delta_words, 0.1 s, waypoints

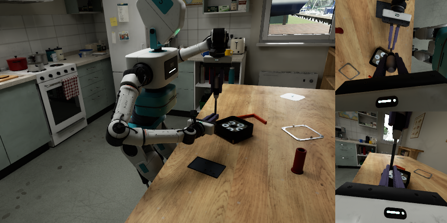R 219 492 1078, 59 3 81, 81 0 -59, 12. L 224 353 1085, -1 100 0, -95 -1 31, 29. Base. Camera 650, -2 39 92, 100 5 0

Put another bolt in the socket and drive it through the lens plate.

R down 1 near 1 tipaway 0 L up 3 tipaway 0 close 29 B500500500
